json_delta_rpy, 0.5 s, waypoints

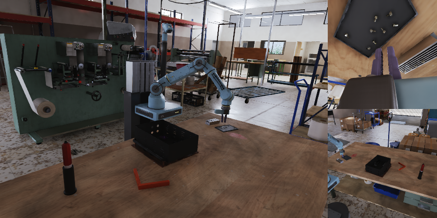R 615 190 47, 6 -8 -100, -79 -62 0, 10. Base. Camera 1346 -1223 559, -67 69 -28, 71 71 4

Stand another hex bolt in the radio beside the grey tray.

{"arm": {"position": {"x": 27.7, "y": 4.7, "z": -3.8}, "rotation": {"roll": 4.1, "pitch": 3.6, "yaw": 15.5}}, "base": {"forward": 0.0, "left": -0.2, "turn_left": 0.0}}
